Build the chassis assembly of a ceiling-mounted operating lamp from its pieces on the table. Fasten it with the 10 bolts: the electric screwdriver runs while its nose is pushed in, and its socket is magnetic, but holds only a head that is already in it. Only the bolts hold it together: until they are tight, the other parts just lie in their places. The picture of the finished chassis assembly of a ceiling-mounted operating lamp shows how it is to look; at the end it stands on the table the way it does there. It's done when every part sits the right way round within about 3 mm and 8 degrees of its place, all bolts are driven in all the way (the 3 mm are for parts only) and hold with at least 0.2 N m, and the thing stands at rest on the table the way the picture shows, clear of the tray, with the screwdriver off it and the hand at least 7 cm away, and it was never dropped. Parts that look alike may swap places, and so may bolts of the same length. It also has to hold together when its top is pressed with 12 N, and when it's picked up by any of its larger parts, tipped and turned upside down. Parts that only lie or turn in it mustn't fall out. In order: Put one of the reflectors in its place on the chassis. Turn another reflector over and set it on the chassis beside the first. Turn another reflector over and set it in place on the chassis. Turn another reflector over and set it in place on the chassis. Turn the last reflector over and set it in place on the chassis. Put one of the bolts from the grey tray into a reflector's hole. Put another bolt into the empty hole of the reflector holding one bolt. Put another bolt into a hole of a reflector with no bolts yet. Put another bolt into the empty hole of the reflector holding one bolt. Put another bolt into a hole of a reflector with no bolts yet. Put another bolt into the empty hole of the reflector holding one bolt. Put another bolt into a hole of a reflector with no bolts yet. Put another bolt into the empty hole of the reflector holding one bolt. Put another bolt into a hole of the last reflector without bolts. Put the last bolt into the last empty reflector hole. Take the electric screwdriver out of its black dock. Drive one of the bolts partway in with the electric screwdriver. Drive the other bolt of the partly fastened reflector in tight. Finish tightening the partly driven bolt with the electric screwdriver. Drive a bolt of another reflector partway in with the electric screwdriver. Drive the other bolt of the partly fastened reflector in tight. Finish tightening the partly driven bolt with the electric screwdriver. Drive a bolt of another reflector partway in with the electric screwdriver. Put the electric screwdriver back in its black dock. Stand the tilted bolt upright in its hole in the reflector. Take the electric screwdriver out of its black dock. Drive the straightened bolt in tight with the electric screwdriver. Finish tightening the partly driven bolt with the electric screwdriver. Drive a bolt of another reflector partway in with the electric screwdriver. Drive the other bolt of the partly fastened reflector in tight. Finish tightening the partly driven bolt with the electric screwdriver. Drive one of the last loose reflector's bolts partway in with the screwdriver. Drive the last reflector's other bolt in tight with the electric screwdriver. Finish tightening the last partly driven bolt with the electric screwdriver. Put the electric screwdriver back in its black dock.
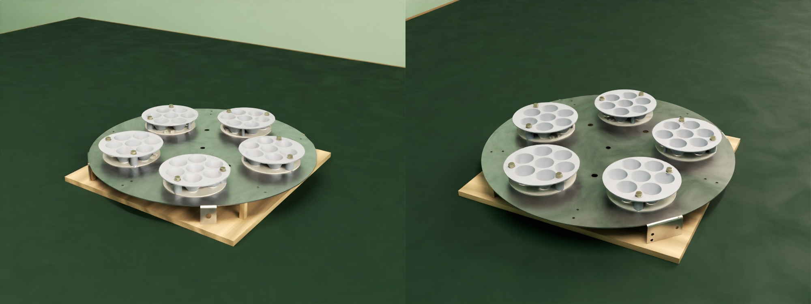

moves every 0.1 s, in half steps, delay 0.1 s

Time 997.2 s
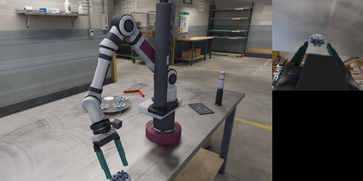C519 R488620385535590472563499578068

hold
R500500500
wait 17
R500502500
R500506500
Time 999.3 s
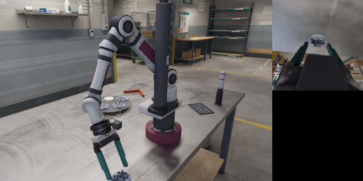C519 R488620384535589472563499578068

R500510500
R500514502
R500516502
R500516500
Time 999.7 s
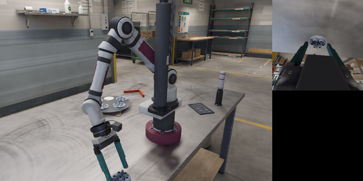C519 R488622385535589472563499578068

R500514500500500500486
hold
hold
hold
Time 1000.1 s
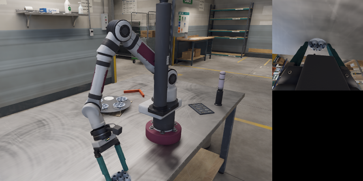C519 R488625385535589472563499578064

hold
hold
R500500500500500500493
hold
R500500500500500500504
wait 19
R498496500
R494490503500498502500
R481486509502492502500
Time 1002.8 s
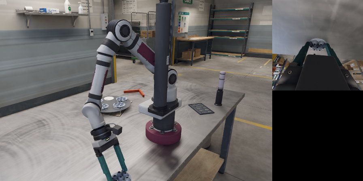C519 R488625385535589472563499578059

R466484516502486502500
R446482527503478505500
R426484538503470505500
R415492545504466503500
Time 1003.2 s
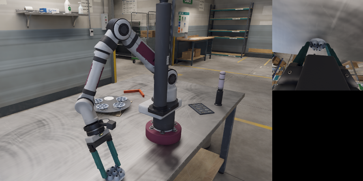C519 R481621388536590476555500584059

R413500547504464501500
R417506545502464500500
R422512542500466498500
R435516534498474498500
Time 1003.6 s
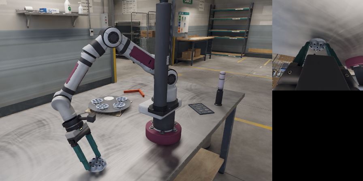C519 R463620398541590488532499595059

R453516522498480498500
R472514510498488498500
R485512504500494500500
hold
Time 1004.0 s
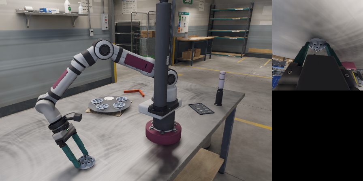C519 R452623403545589493517499599059

hold
R500500498
hold
hold
hold
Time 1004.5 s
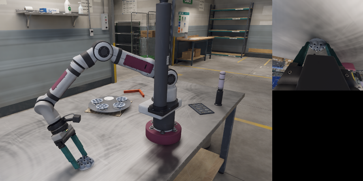C519 R451624403544589494516499599059

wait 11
R500502500
R500506500
R500508500500500500514
R500504500500500500510
hold
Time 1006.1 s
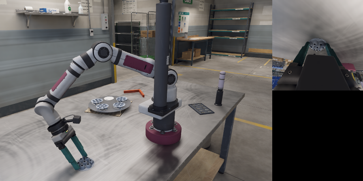C519 R451625403545589494516499599059

hold
hold
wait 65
R500496500
R500492500
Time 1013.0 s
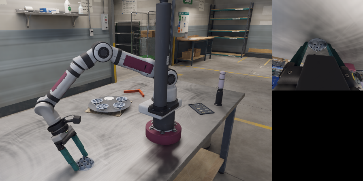C519 R451625403545589494516499599069

R500484500499500496500
R500476500497500492500
R502472498496500483500
R502472498496500473500
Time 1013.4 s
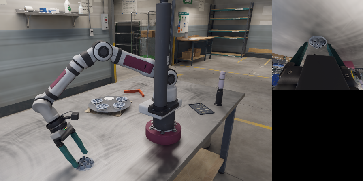C519 R451621403548587492516500599069

R502482500496502471500
R502494500496502473500
R502506500496500481500
R502516500
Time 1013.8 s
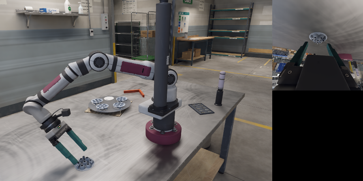C519 R452618403564576490517499599069

R502514500499500496500
hold
hold
hold
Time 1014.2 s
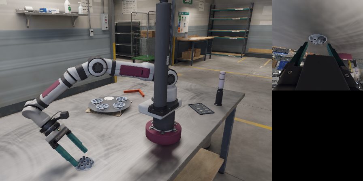C519 R452620403566574489516500599069

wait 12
R500504500
R500510500
R500514500
R500516500
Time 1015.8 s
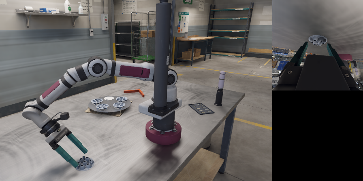C519 R452621403566574489516500599069

R500516498
R500514498500500502487
hold
hold
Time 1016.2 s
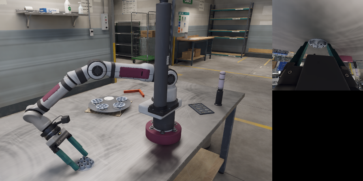C519 R452624403566574489516500599069

hold
R500500502500500500494
hold
R500500500
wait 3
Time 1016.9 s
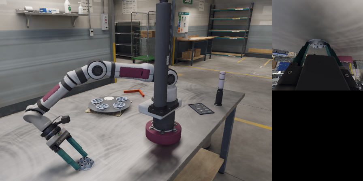C519 R452624403566575489516500599059

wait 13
R500498500
R500494500
R500486500
R499476504502502502500
R497466508503502506500
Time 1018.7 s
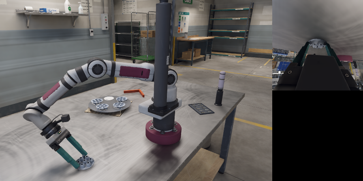C519 R452622403565575489517500599059

R492462517506504513500
R484462526509508521500
R479466536512512530500
R476472541514514534500
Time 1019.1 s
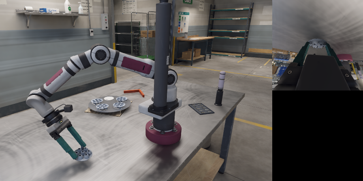C519 R450614407554583490522498598059

R476478545515514536500
R475482547517514537500
R475486547519514537500
R473488547519514537500
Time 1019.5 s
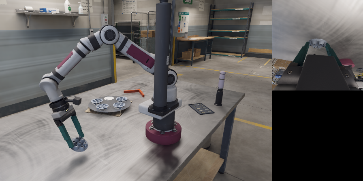C519 R444610417529596495533495594059

R473490547519516537500
R473492547521516537500
R473492547523516537500
R475494549523514535500
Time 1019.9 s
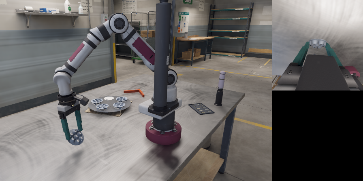C519 R438608427502600507546493589059

R475496549521514535500
R475496547521514535500
R478498545522514533500
R478500543522514531500
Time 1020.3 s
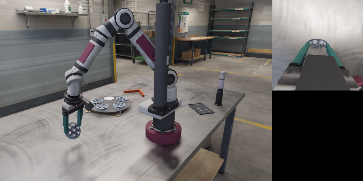C519 R433607437478595522557494582059

R476500543522514529500
R478502545522514529500
R479504548524514532500
R477508547526514534500
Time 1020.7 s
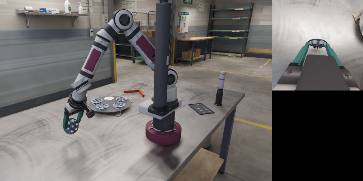C519 R429608447462584539566496575059

R478512543526512532500
R480516540523510527500
R486518530517508523500
R491520521512506516500
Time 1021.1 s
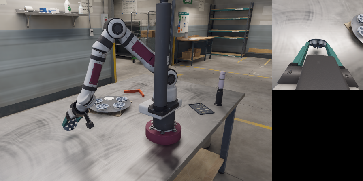C519 R425611456450567555573498568059

R494518511507504509500
R497514504
R498508500
hold
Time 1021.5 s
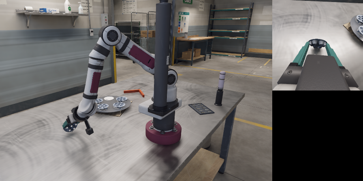C519 R424614458448562559575500567059

hold
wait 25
R502502500502500500500
R502506502
R504508499
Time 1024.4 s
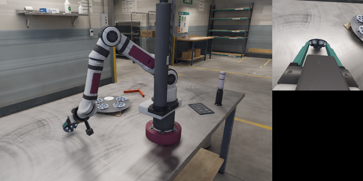C519 R424615458447561559574499567059

R509506491
R514506484
R519510478
R521512477
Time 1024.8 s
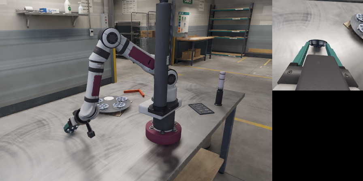C519 R426616456447561559575500567059

R519512480
R514514484
R514516486
R514518490
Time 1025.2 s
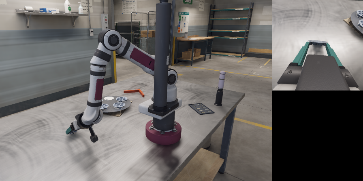C519 R430618451447560559574500567059

R513520492
R511520491
R507520493
R507518495
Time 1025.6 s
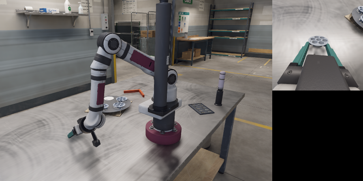C519 R432622449447561559574500567059

R505514497
R504510499498500500515
R502506498498500498505
hold
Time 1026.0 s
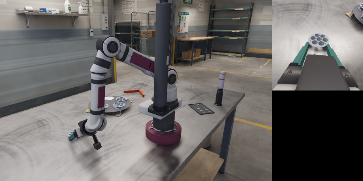C519 R433625448447561559574500567064

hold
hold
hold
hold
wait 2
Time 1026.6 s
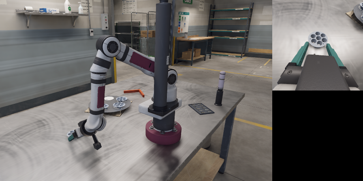C519 R433625448447562559574499567064

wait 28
R505500497
R507500491500500500516
R510500487
R510500489
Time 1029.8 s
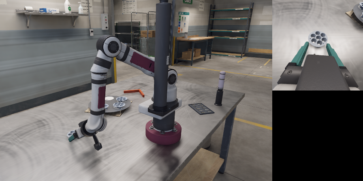C519 R434625447447561559574499567065

hold
hold
hold
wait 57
R500496500
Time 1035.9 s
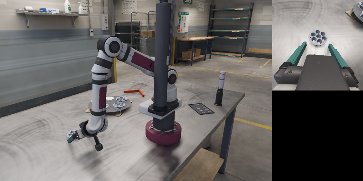C519 R435625446447562559574499567080

R500492500
R500484500496502499500
R500476502492504497500
R497474506483508490500
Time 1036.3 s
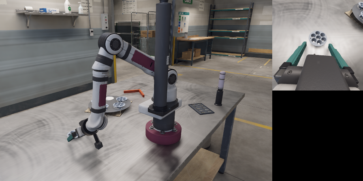C519 R435622446448563558575500566080

R495476507472512484500
R492482511464514479500
R490488513459516476500
R488490511459518476500
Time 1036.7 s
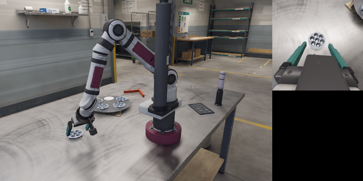C519 R434618448463580547581503559080

R489492509461516478500
R491496509464516481500
R493496507468514480500
R493498507470514480500
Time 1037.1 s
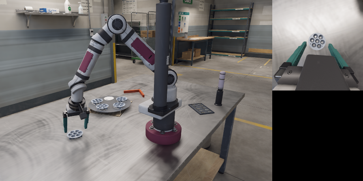C519 R432616450481595525588505547080

R493502505468514480500
R494510503470514482500
R495516503476510485500
R498520502485506490500
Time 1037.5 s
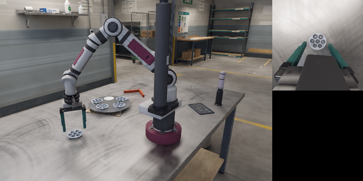C519 R430617451497600506593501537080

R500520500493504495500
R500514500
R500506500
R500502500
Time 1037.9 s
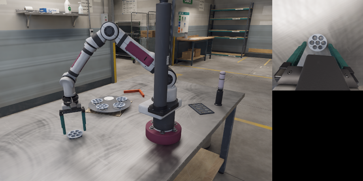C519 R430621451501600500594499535080

hold
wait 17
R500502500
R500506500
R500510500
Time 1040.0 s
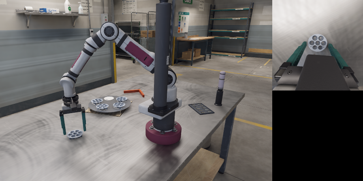C519 R430621451501600501594499535080

R500514500
R500514500
R500514500500500500491
R500510500
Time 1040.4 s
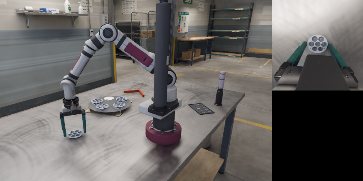C519 R430624451501600501594499535080

hold
hold
hold
R500500500500500500495
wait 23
R498498500
R498492500
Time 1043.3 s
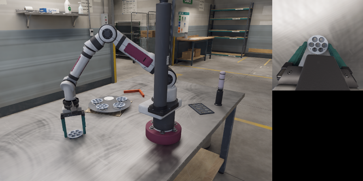C519 R430625451501600500594499535074

R500480500
R499470504500502500500
R502462516500512500500
R504456531500524500500
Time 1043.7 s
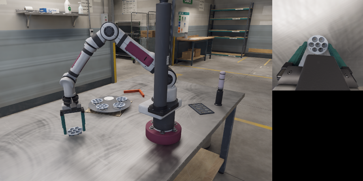C519 R430620452500600500594500533074

R509458552500542500500
R514466573502556498500
R516474587502566498500
R518480593502572498500
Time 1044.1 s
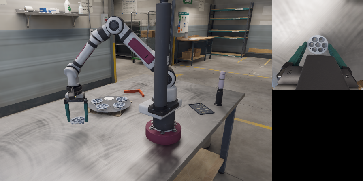C519 R432612465500600500600500500074

R519484597502574498500
R521488598504576499500
R525490600504576499500
R526490602502576498500
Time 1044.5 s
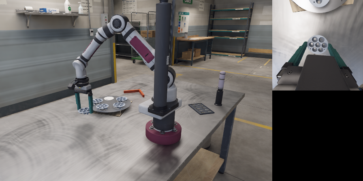C519 R436608485501600500585499447074

R526490602502576498500
R527494601504576499500
R527496601504574499500
R524496602504574499500
